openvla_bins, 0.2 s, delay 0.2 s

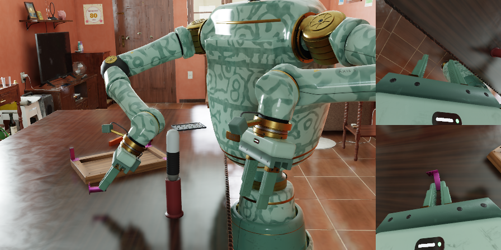R -232 165 1067, -59 80 7, -14 -20 97, 12. L 125 135 730, -21 96 16, -36 -23 90, 50. Base. Camera 483, -3 -97 -26

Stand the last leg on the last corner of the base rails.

124 122 135 99 161 125 0 128 128 128 128 128 128 115 128 128 128
